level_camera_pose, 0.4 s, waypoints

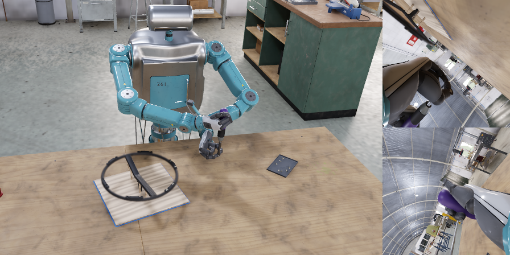R 216 767 1378, 89 -39 23, 25 1 -97, 0, tips 65 96 78, 21 30 78, 5 27 64. L 168 963 1362, 69 -3 -72, 72 -12 69, 0, tips 18 -40 107, 20 -52 106, 7 -45 62. Base. Camera 1093, 3 52 85, 100 -5 0
R554692595589461523525501403000t500500500i500500500m500500500 L542741590569497428572488569000t500500500i500500500m500500500 B500500500

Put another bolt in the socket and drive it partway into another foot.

R553690595589460522525502403000t499499501i501501488m501506493 L542740590569497428571489569000t500496498i500502499m500501502
